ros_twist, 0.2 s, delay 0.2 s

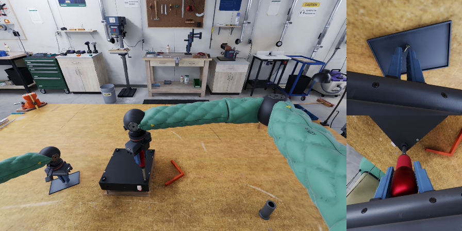R 618 152 1046, 0 0 -100, 87 -50 0, 35. L 673 629 791, 0 0 -100, -2 100 0, 11. Camera 154 8 1577, 84 0 -54, 1 -100 0

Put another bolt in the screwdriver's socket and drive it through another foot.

right_twist: {linear: {x: 0.000, y: 0.000, z: -0.007}, angular: {x: 0.00, y: 0.00, z: 0.00}}
right_gripper: {position: 0.025}
left_twist: {linear: {x: 0.000, y: 0.000, z: 0.000}, angular: {x: 0.00, y: 0.00, z: 0.00}}
left_gripper: {position: 0.011}
